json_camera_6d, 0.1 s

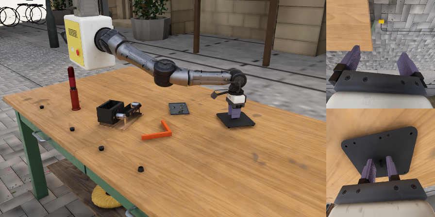R 336 24 1379, 2 92 40, -18 -39 90, 30. L -414 -528 2226, 2 92 39, -55 -32 77, 94. Base. Camera 1363, -2 -92 -39
{"right": {"position": [0.336, 0.024, 1.379], "rotation": [-0.984, 0.086, -0.157, -0.178, -0.387, 0.905], "gripper": 0.030}, "left": {"position": [-0.414, -0.528, 2.226], "rotation": [-0.835, 0.227, -0.501, -0.550, -0.319, 0.772], "gripper": 0.094}, "base": [0.000, 0.000, 0.000]}

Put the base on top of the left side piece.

{"right": {"position": [0.336, 0.032, 1.383], "rotation": [-0.984, 0.083, -0.158, -0.178, -0.380, 0.908], "gripper": 0.030}, "left": {"position": [-0.414, -0.528, 2.226], "rotation": [-0.835, 0.227, -0.501, -0.550, -0.319, 0.772], "gripper": 0.094}, "base": [0.000, 0.000, 0.000]}
